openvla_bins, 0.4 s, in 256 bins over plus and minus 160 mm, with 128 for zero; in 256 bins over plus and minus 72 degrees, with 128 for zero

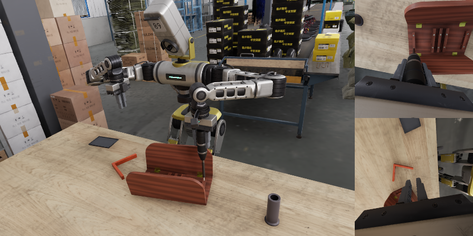R -265 -61 1157, 10 90 43, 51 -42 75, 14. L 95 98 924, 9 90 43, -85 -15 50, 37. Base. Camera 1462, -10 -90 -43

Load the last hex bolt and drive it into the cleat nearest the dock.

128 128 128 128 128 128 33 129 135 132 128 128 128 0 128 128 128
